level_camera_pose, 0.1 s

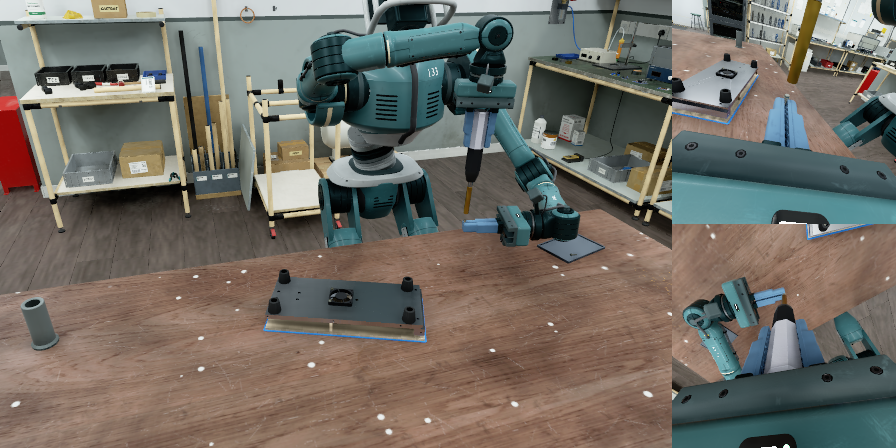R 294 322 987, 0 100 0, -100 0 6, 29. L 302 522 987, -100 6 6, 6 0 100, 2. Base. Camera 656, 0 47 89, 100 -1 0
R573581497500600500400500506029 L576631497400506506506500600002 B500500500

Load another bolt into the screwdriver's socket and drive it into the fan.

R573583497500600500400500506000 L576631497400506506506500600004
